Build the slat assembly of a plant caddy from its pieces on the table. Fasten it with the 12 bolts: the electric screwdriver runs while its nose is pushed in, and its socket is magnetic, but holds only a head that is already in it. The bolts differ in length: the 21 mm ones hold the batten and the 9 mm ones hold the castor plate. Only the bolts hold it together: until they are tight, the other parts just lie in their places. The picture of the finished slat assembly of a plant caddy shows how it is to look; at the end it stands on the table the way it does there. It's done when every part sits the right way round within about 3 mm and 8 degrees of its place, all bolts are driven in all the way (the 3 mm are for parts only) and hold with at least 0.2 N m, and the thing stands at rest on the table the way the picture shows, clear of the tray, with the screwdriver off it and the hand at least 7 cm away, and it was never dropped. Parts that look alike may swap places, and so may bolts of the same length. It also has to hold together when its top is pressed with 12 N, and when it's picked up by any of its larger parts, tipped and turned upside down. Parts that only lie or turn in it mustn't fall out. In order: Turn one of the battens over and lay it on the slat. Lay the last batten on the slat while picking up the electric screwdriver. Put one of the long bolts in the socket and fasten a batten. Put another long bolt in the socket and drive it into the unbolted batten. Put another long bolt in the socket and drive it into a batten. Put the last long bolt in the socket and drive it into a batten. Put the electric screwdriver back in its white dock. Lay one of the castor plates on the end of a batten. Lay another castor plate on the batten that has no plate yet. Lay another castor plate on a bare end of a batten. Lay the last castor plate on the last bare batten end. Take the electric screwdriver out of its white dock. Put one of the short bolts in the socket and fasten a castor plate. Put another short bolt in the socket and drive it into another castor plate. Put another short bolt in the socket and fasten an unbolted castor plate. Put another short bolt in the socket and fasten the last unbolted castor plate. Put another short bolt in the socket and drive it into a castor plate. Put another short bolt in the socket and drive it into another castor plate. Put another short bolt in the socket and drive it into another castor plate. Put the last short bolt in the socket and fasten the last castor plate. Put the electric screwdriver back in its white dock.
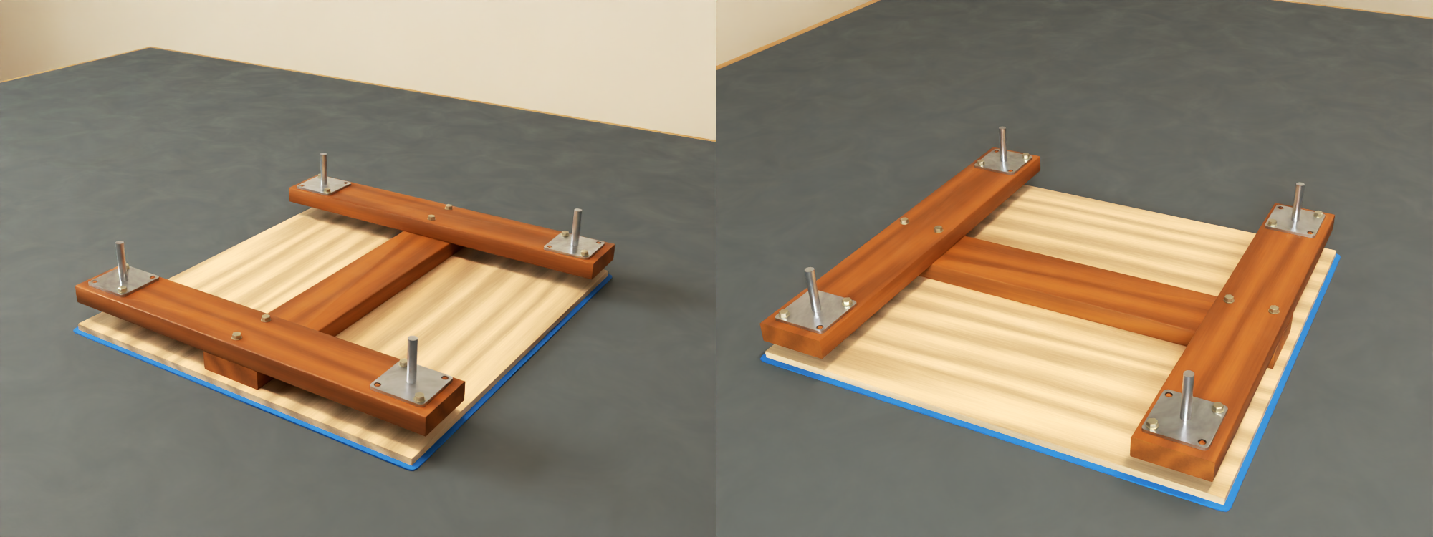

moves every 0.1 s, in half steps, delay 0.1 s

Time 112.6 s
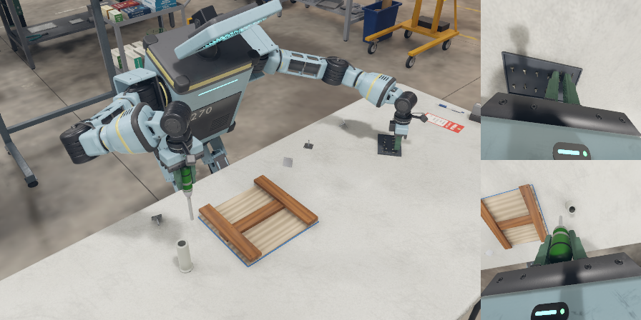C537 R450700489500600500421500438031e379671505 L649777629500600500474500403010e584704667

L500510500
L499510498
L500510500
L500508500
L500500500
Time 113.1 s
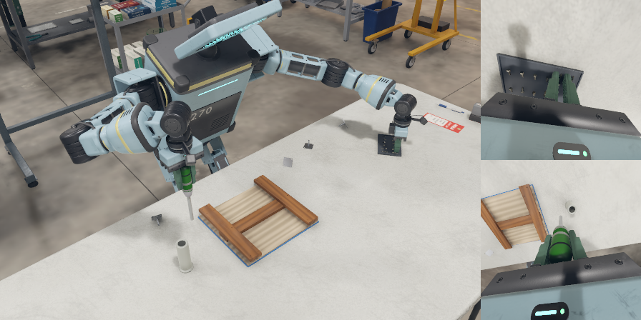C537 R450700489500600500421500438031e379671505 L649779628500600500474500403010e584705666

hold
hold
hold
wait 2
L500500500500500500490
L501500502
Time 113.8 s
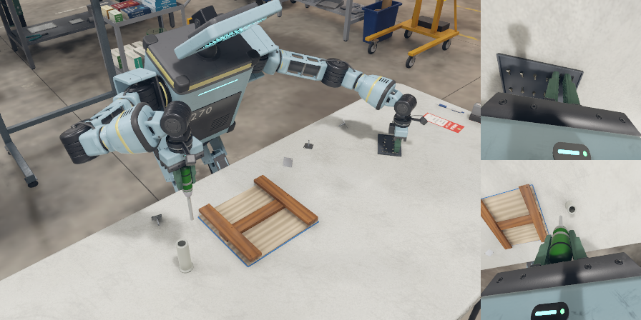C537 R450700489500600500421500438031e379671505 L649779628500600500474500403010e584705666

hold
L500500500
hold
hold
hold
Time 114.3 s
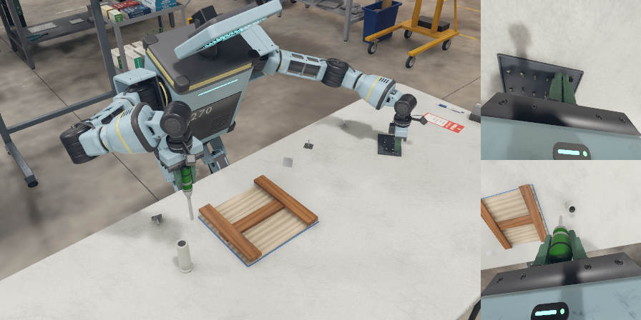C537 R450700489500600500421500438031e379671505 L649779629500600500474500403001e584705666

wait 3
R505498504 L500494500
R520498517e511488497 L499472502
R539498531500502500500e524478497 L496450499
R556500542500504500500 L486440491497498503500e504476526
R571504549e556484488 L467444479495494511500
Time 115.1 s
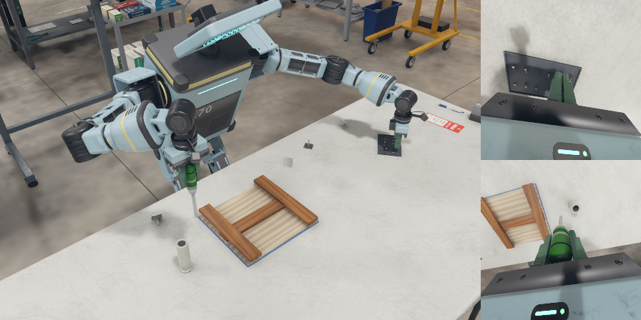C537 R454700493500600500421500439031e382669504 L648773628501600500474500403002e584701668

R575506555501504502500 L440468465492490520500
R579488556499504498500 L425470445487486523500
R577506555500504500500 L409492443489484528500
R579502556e576486498 L406488438487484529500
R579500558501504498500 L406490438486484531500
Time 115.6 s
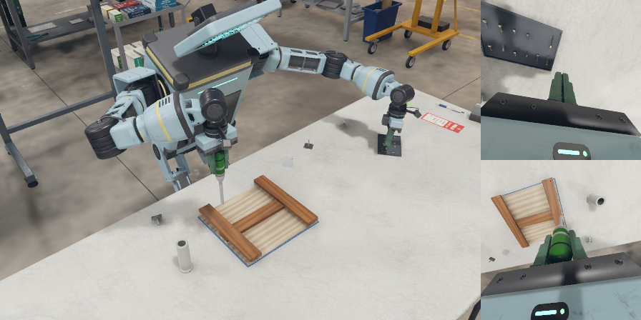C537 R475701507499600500419500442031e401666502 L632764617484598491486488402002e584700674

R579498558501504498500 L406490438488484532500
R577498557500504500500 L406488438491484531500
R577500557500504500500e582484519 L406488438491486531500e499510502
R579500558 L408488438490486532500
R579498558501504498500 L408486438490486532500
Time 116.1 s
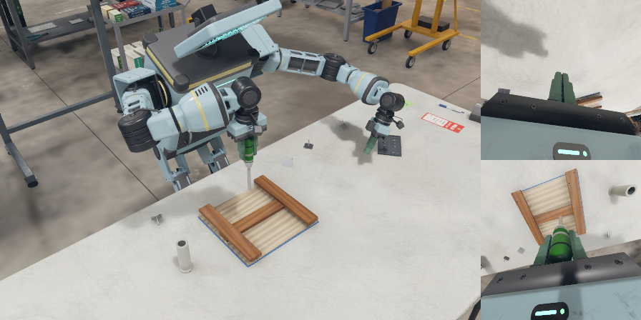C537 R496701523499600500417500445031e423662505 L607761600460589477505477403002e583703675

R579496556 L408486438491486531500
R577500555500504500500 L408486438493486531500
R575500555 L410484439494488534500
R564504549500502500500 L410486439494488534500e496522480
R541516531501502498500 L410486439494488534500
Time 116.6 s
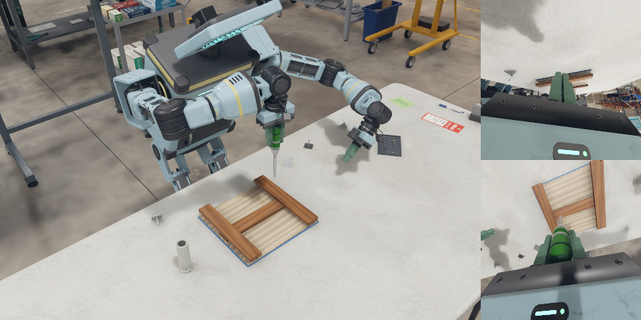C537 R518701539499600500415500447031e446661515 L582757583440571464525474407002e582710672

R519524514e514504509 L411484441496490532500
R503516503 L409484441496492532500
R500504500 L409484441496492534500
L411488443496492534500
L413482442496492532500
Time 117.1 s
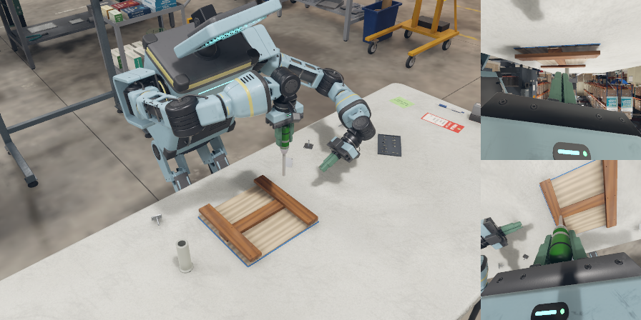C537 R523705544500600501414500448031e451661518 L557753566424548456541481411002e579717665

L411482441498492535500e481540465
L413484444498494535500
L415484444498496533500
L422482447497496530500
L438488456499498525500
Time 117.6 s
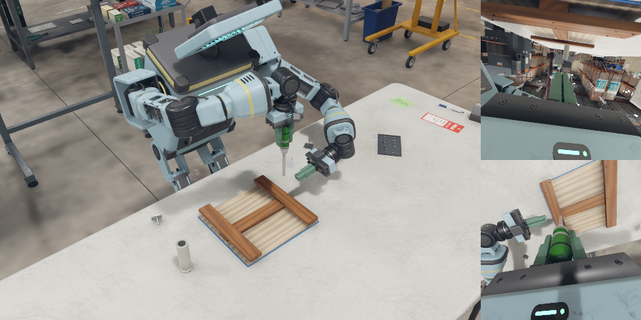C537 R523705544500600501414500448031e451662518 L533748550416521450550494414002e573729654

L457492470499498516500
L479496485500498508500
hold
hold
hold
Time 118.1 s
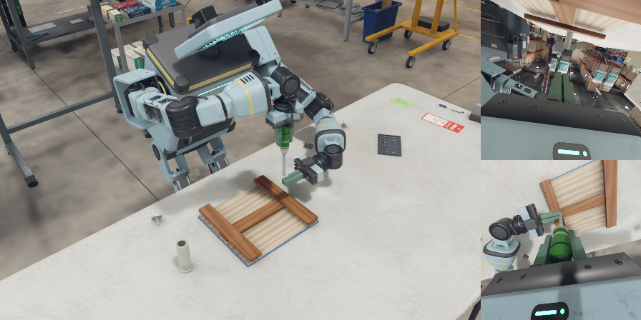C537 R523705544500600501414500448031e451662518 L523746543415509448552500414002e567735648

hold
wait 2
R500502500498494499500
R501510498498480499500
R502514499499470502500
R502510499499468502500
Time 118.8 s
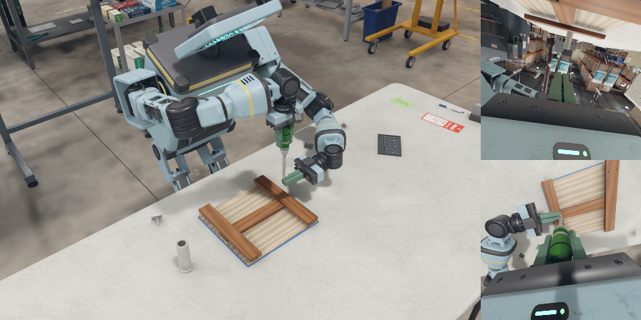C537 R523707543500600500420500440031e451662518 L523746543415509449552500414002e567735648

R500506500500466500500
R499506502501466498500
R500504500500466500500
R500502500500466500500
R500502500500472500500
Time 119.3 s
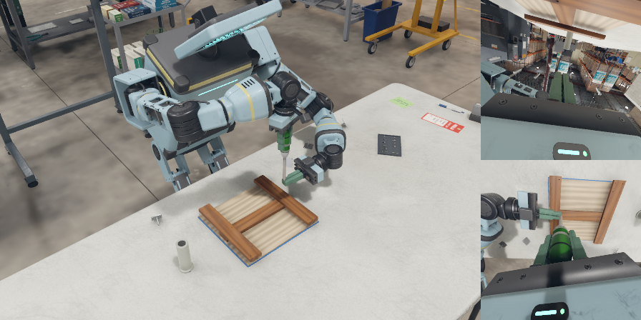C537 R524709543500600500443500418031e452665517 L523746543415509449552500414002e567735648

hold
hold
hold
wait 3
R499500502500506500500
R499500502500536500500
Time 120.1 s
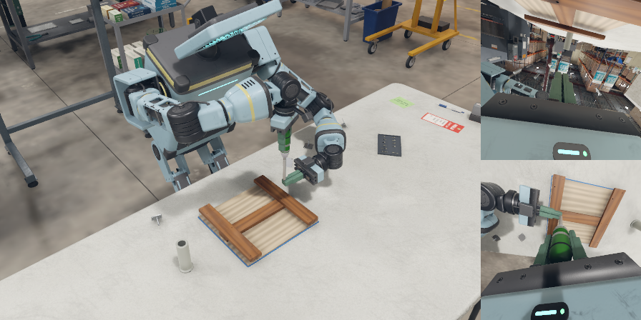C537 R524709543500600500451500413031e452665517 L523747543415509449552500414002e568735648

R499502502500566500500
R502500501500578500500
R502498501500578500500
R500500500500580500500
R500500500500580500500
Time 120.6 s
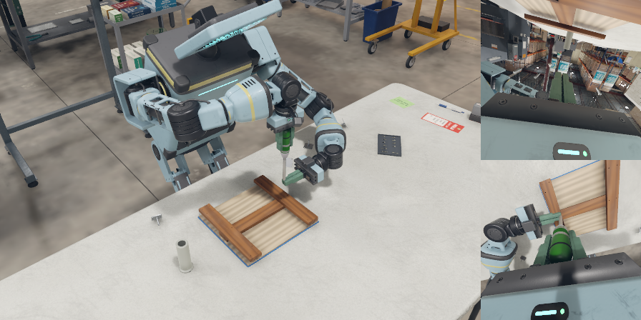C537 R524709544500600500412500452031e452664518 L523746543415509449552500414002e567735648

R500500500500580500500
R500500500500580500500
R499500502500576500500
R499500502500548500500
hold
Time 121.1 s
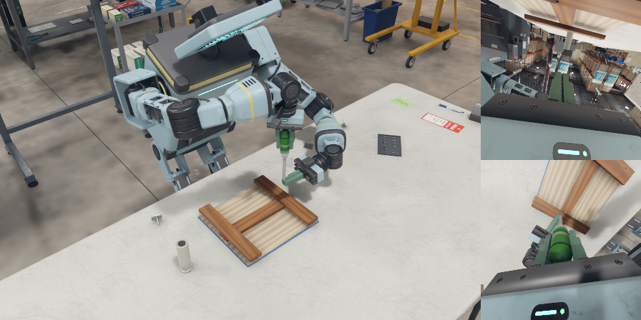C537 R524709544500600500402500519031e452663518 L523746543415509449552500414001e567735648

R500502500500486500500
R500502500500466500500
R498502499500472500500
hold
R500500500
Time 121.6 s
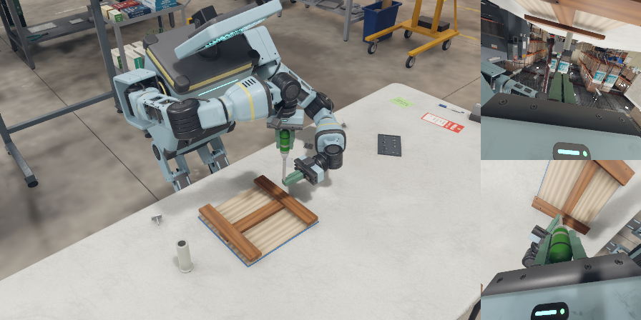C537 R524709544500600500401500516031e452663518 L523747543415509449552500414002e567735648

hold
Re509540497
R500500500
hold
R500498500 L498498499499500502500
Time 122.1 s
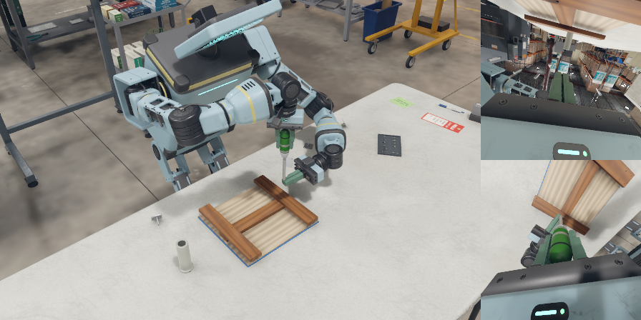C537 R524709544500600500401500516031e453668517 L523746543415509449552500414002e567734648

L498498499499500502514
L500500500500500500506
R500500500
R500492500
R500478500
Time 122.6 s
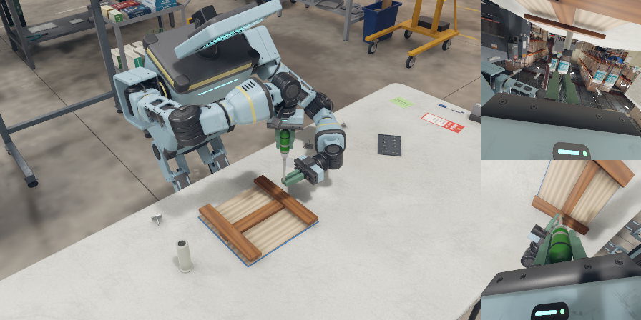C537 R524709544500600500401500516031e453668517 L523746543415509449552500414009e567734648

R500468500
R500468500e500476506
R500478500 Le504498501
R500490500e499486502
R498500499
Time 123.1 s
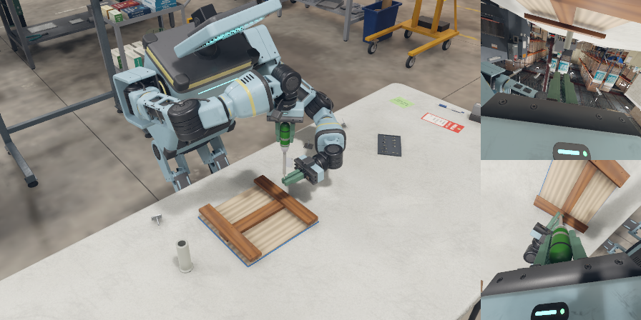C537 R524703544500600500401500516031e453664518 L523746543415509449552500414005e567734648

hold
hold
hold
hold
R493496496500498500500 L510498507500500500504
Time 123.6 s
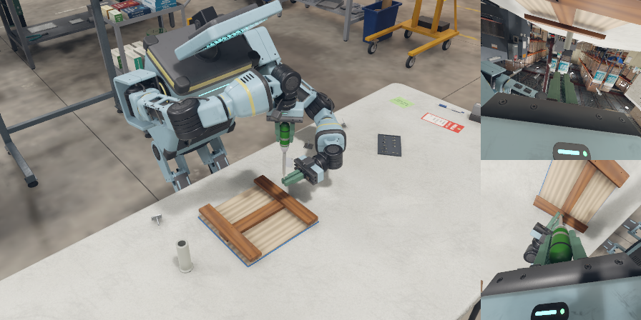C537 R524703544500600500401500516031e452663518 L523746543415509449552500414005e568735648

R483492488500492500500 L530498520
R463498478500484500500 L553500533499500496500
R440512465499476502500 L572502543500500487500
R424522454499472502500 L583506551501502477500e530458539
R419526450502470501500 L588514554501504469500
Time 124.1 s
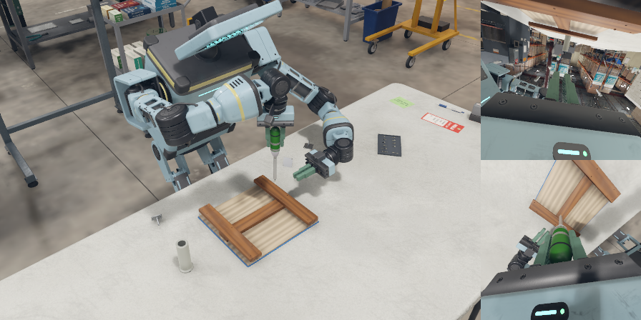C537 R513704537500600499400500502031e445665513 L536747551416515449552496414008e571732654

R417526449502468501500 L589518557503506463500
R415528449499466502500 L591522559504506461500
R417524449499468502500 L591518559502508461500
R418524448500468500500 L591520559504508461500e520456529
R418524448500468500500 L589520559504510461500
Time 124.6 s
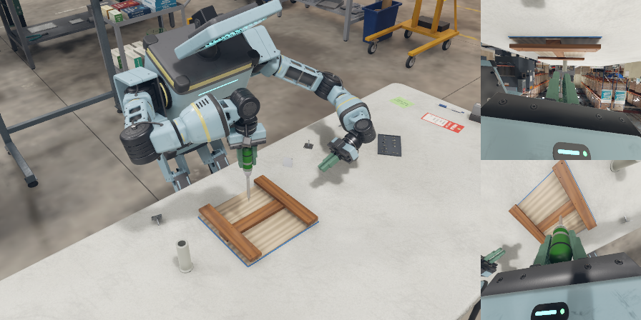C537 R491712523500600500404500471031e421672502 L561751567423544454543482411008e578720665

R418524448499468502500 L591518559505510462500
R430536455499472502500 L592518560505512464500
R453554471502482501500e443524501 L591518557505512464500
R475562486502490501500 L593518558507512463500
R491556495500496500500 L592516560507514463500
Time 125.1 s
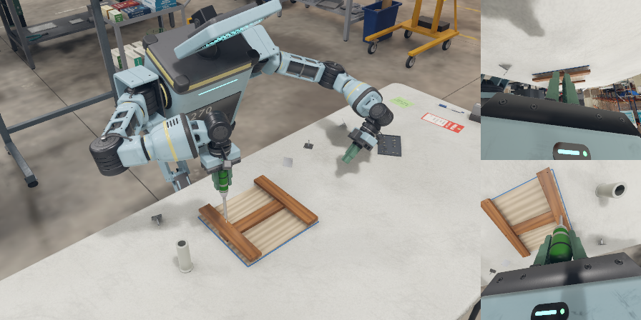C537 R473723511500600500414500449031e399679500 L586756584440571463525474407008e582710671

R498540499 L592516562509516465500
R499516502 L592516560509516465500
L593514558509516465500e508478502
R500498500 L593514558511516466500
L594514560512516466500
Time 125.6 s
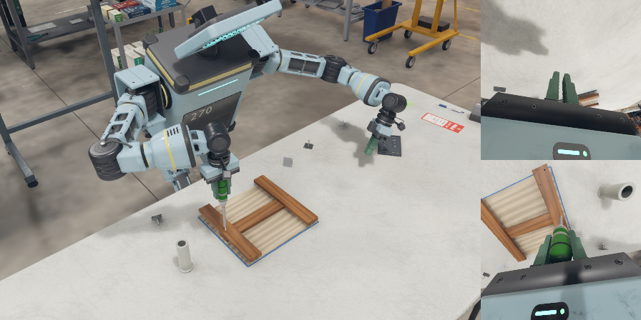C537 R473730511500600500414500448031e397683500 L612761601463590478502477403008e583704673

L594512560512516466500
L597512559512518466500
L597512559514518467500
L590516555516518469500
L577526549515516473500e503496482
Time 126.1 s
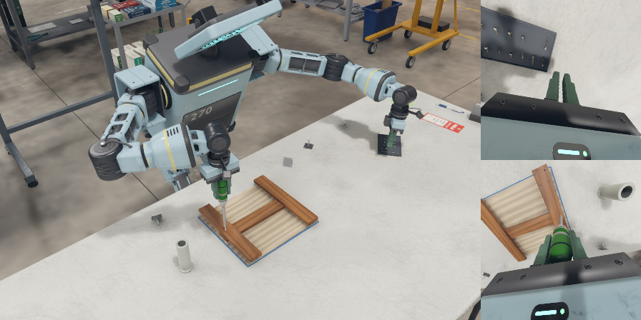C537 R473730511500600500414500448031e397683500 L638764618489599494481492402008e584701671

L555538534508510481500
L525548514503504490500
L506542500
L501520498
L499504498
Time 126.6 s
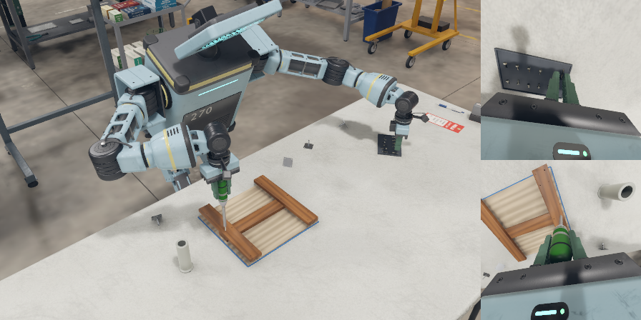C537 R473730511500600500414500448031e397683500 L647774624500600500475500403008e584703666

hold
hold
hold
R499500502
R496504505
R493508508
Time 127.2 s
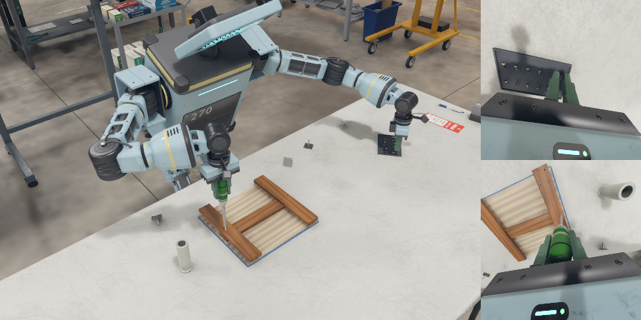C537 R473730511500600500414500448031e397683500 L647774624500600500475500403008e584704666

R494508506
R497506503
R500506500
R500504500
R500502500
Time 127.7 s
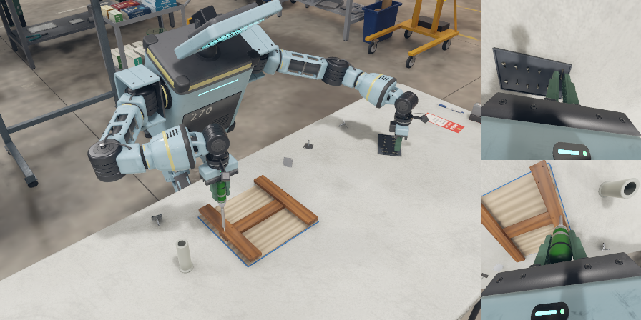C537 R472733512500600500414500448031e396684501 L647774624500600500475500403008e584704666

hold
R500500500
hold
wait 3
R500504500
R500510500
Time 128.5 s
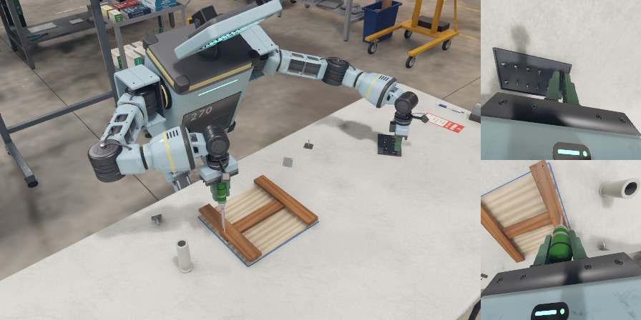C537 R472733512500600500414500448031e396685501 L647774624500600500475500403008e584704666

R500514500
R500516500
R500516500
R499516502
R500518500
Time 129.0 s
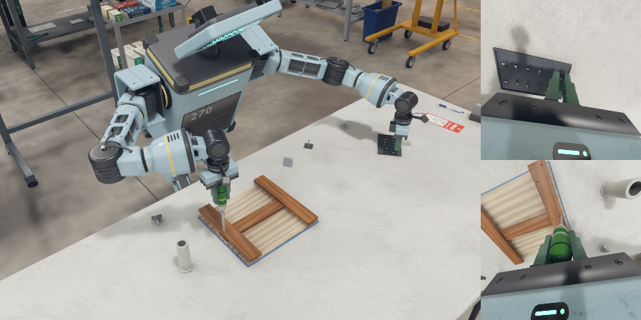C537 R472737512500600500414500448031e396686501 L647774624500600500475500403008e584704666

R500512500
hold
R500510500
R500508500
hold
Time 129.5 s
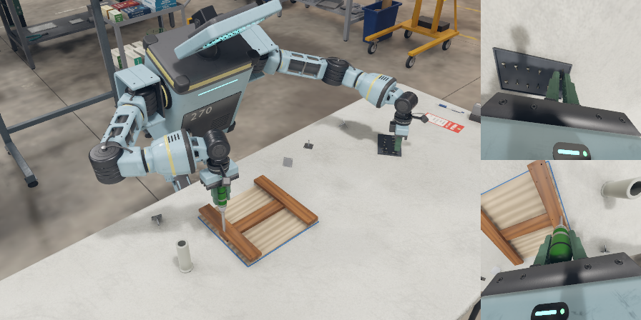C537 R472737512500600500414500448031e396687501 L647774624500600500475500403008e584704666

hold
hold
Re503564505
hold
hold
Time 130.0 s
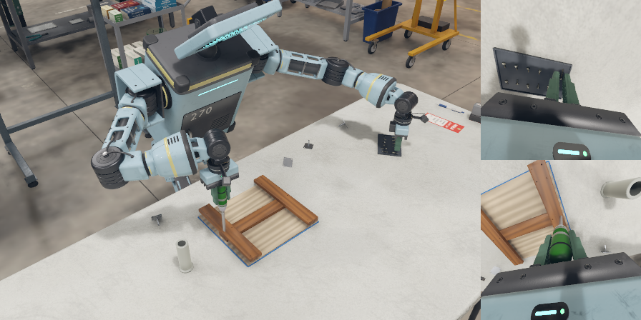C537 R472737512499600500414499448031e396692501 L647774624500600500475500403008e584704666

hold
hold
L501508498
L501520498
L501522498500502500500
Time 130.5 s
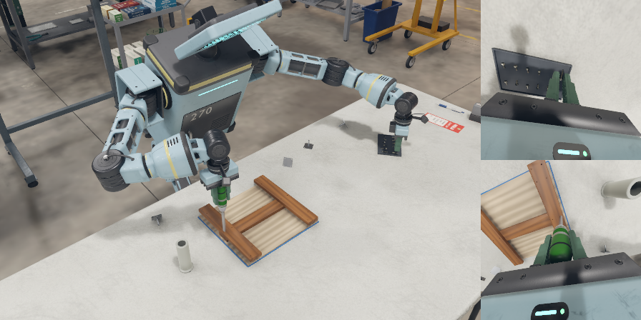C537 R472737512500600500414500448031e396694501 L647775624500600500475500403008e584704666

R500508500 L502512501
hold
R500510500
hold
L500502500
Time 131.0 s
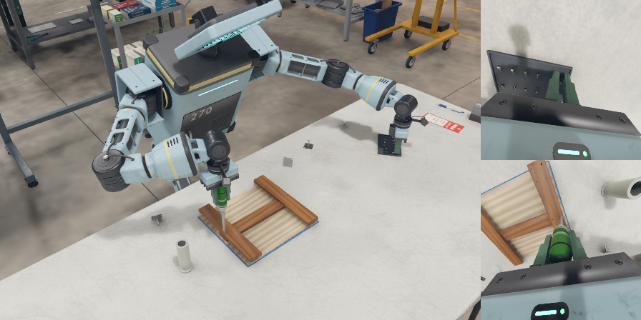C537 R472738512500600500414500448031e396694501 L647777624500600500474500403008e584705665

L500506500
L500510500
L500512500
R500510500 L500512500
L501508498
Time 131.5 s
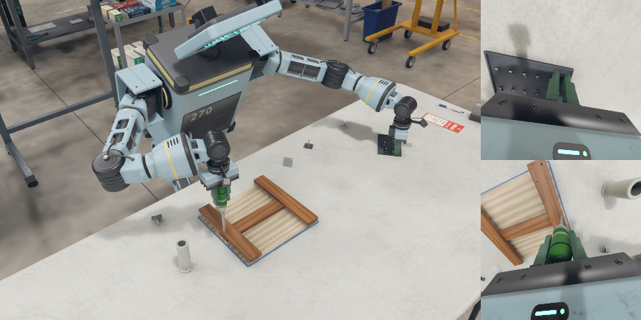C537 R472738512500600500414500448031e396695501 L647779624500600500474500403008e584706664

L501500498
R500508500
hold
hold
hold
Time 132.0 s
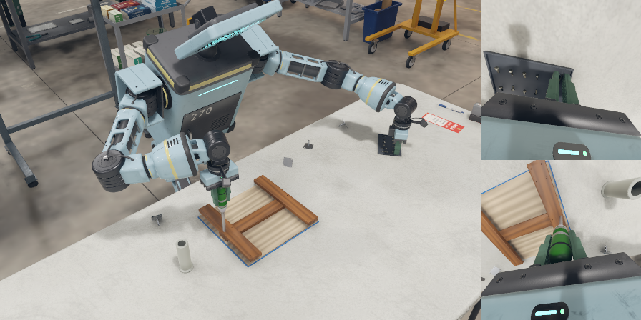C537 R472738512500600500414500448031e396695501 L647779624500600500474500403008e584706664

hold
L501500498500500500492
hold
R500508500
R500510500
